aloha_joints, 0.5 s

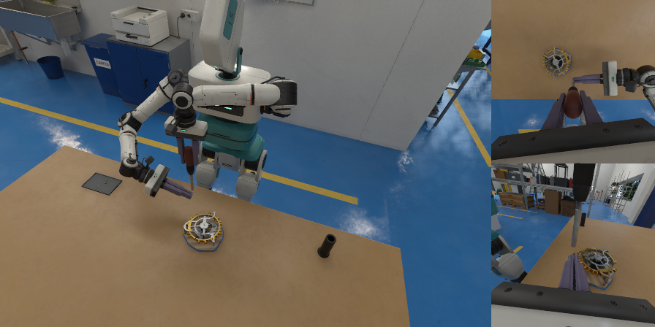R joints 42 39 -53 90 -61 63 -75, 440 -14 117, -13 92 -38, 99 13 -2, 2. L joints 126 9 -106 83 -54 87 77, 432 0 307, 0 0 -100, 16 -99 0, 35. Torso joints 331. Base. Camera 1040 366 954, -71 -18 -68, -32 95 7
[2.195, 0.158, -1.845, 1.451, -0.942, 1.514, 1.342, 0.27, 0.740, 0.681, -0.932, 1.567, -1.066, 1.095, -1.306, 0.01, 0.331, 0.000, 0.000, 0.000]

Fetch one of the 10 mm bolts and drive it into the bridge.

[2.181, 0.154, -1.860, 1.450, -0.950, 1.494, 1.374, 0.20, 0.740, 0.681, -0.932, 1.568, -1.066, 1.095, -1.306, 0.02, 0.331, 0.000, 0.000, 0.000]
